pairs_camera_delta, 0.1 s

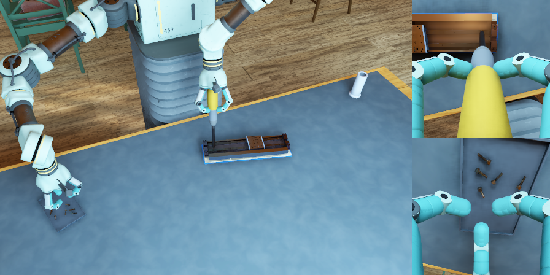R -449 189 1116, 0 68 73, -95 22 -20, 26, tips 0 -21 132, 18 11 133, -18 11 132. L 24 -91 1193, 3 86 50, -81 31 -50, 24, tips 0 23 132, 17 -9 132, -16 -9 132. Base. Camera 986, 0 -68 -73

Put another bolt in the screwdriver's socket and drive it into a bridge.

R: position x=+0 y=+0 z=+0 grip=+1 thumb thumb_x=+0 thumb_y=+0 thumb_z=+1 index index_x=+0 index_y=+0 index_z=+0 middle middle_x=+0 middle_y=+0 middle_z=+0 | L: position x=-6 y=-1 z=+1 rotation rx=+0.1 ry=+0.0 rz=+0.0 grip=-15 thumb thumb_x=+1 thumb_y=-15 thumb_z=-11 index index_x=-19 index_y=+13 index_z=-17 middle middle_x=+18 middle_y=+9 middle_z=-13 | base forward=+0 left=+0 turn_left=+0.0
